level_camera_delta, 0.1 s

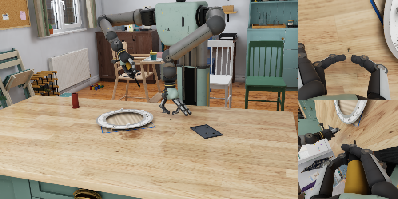R -109 416 2001, 46 63 -63, -36 78 52, 21, tips 0 -2 143, 23 -7 141, 0 36 147, -23 -8 141. L 96 591 1699, 1 99 -12, -86 7 51, 11, tips 0 15 128, 23 -103 129, 0 -14 130, -23 -101 130. Base. Camera 622, -1 28 96, 100 4 0

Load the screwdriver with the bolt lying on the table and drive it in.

R500500500500500500485t500518489i500498499m500472493r500500500 L499506500500498500501t500500500i500500500m500500500r500499499 B500500500
